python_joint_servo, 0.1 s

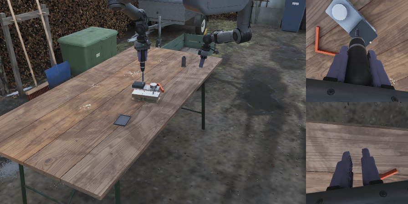R joints -1 8 10 77 -45 -65 -16, 413 -289 183, 11 14 -98, -77 64 0, 20. L joints 68 34 -103 87 -63 -17 132, 447 189 303, 0 0 -100, 17 99 0, 33. Torso joints 754. Base. Camera -1180 1005 975, 77 -42 -48, -48 -88 0
right.servo_j([-0.021, 0.144, 0.175, 1.344, -0.784, -1.143, -0.286])
right.gripper.move(0.020)
left.servo_j([1.185, 0.585, -1.805, 1.523, -1.101, -0.296, 2.300])
left.gripper.move(0.033)
torso.move(0.754)
base.move(0.000, 0.000, 0.000)

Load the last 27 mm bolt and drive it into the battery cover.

right.servo_j([-0.020, 0.144, 0.175, 1.343, -0.783, -1.142, -0.286])
left.servo_j([1.177, 0.579, -1.806, 1.510, -1.092, -0.298, 2.292])
left.gripper.move(0.000)
